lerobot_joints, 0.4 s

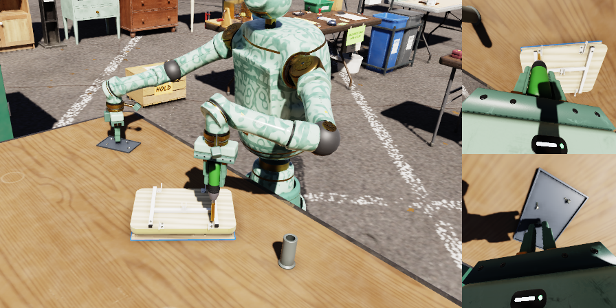R joints 58 35 -50 71 91 -111 68, 565 -307 29, 0 -1 -100, 15 99 -1, 14. L joints 64 64 -46 103 126 -131 -50, 470 387 194, 0 0 -100, 76 -64 0, 33. Torso joints 294. Base. Camera 963 1350 849, -43 -77 -47, -89 46 6
{"right_j1.pos": 58.1, "right_j2.pos": 34.8, "right_j3.pos": -49.9, "right_j4.pos": 70.9, "right_j5.pos": 90.5, "right_j6.pos": -110.7, "right_j7.pos": 68.3, "right_grip.pos": 13, "left_j1.pos": 63.6, "left_j2.pos": 63.6, "left_j3.pos": -46.0, "left_j4.pos": 103.1, "left_j5.pos": 125.7, "left_j6.pos": -131.2, "left_j7.pos": -50.2, "left_grip.pos": 30, "t1.pos": 294.0, "forward.pos": 0.0, "left.pos": 0.0, "turn_left.pos": 0.0}

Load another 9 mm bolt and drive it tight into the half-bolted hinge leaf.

{"right_j1.pos": 58.3, "right_j2.pos": 35.5, "right_j3.pos": -50.9, "right_j4.pos": 72.2, "right_j5.pos": 90.0, "right_j6.pos": -112.0, "right_j7.pos": 106.2, "right_grip.pos": 13, "left_j1.pos": 63.7, "left_j2.pos": 63.7, "left_j3.pos": -46.0, "left_j4.pos": 103.2, "left_j5.pos": 125.8, "left_j6.pos": -131.3, "left_j7.pos": -50.1, "left_grip.pos": 21, "t1.pos": 294.1, "forward.pos": -0.1, "left.pos": -0.2, "turn_left.pos": 0.0}
